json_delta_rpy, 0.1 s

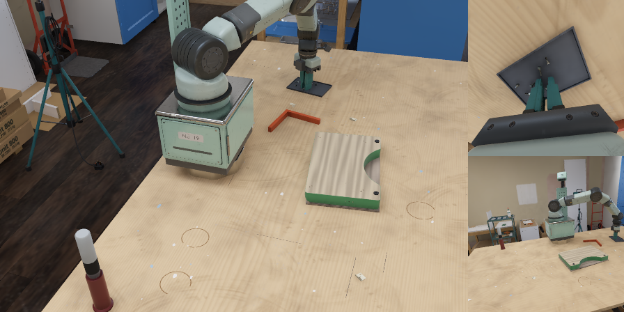R 172 530 776, -1 -1 -100, 85 -53 0, 11. Camera 557 -1236 1749, -30 76 -58, 94 34 -5

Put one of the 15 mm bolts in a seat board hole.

{"arm": {"position": {"x": 0.2, "y": -0.2, "z": 0.4}, "rotation": {"roll": -0.7, "pitch": 0.1, "yaw": 0.1}}}
